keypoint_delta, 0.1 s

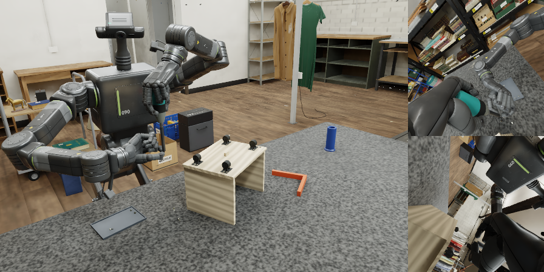R -137 386 898, 98 8 20, -20 -4 98, 2, tips 17 35 107, 18 60 109, 7 44 71, -10 41 62, -22 39 56. L -145 249 892, 1 100 0, 63 -1 77, 29, tips 15 -20 124, 23 -64 126, 7 -64 125, -10 -43 56, -22 -42 51. Base. Camera 600, -2 35 94, 100 4 0

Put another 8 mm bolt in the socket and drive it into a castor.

R500500500499500505501500496t500500500i500500499m500500502r500500502l501500502 L499498500491501488510501511t501474492i499513495m499511495r500500500l501500500 B500500500
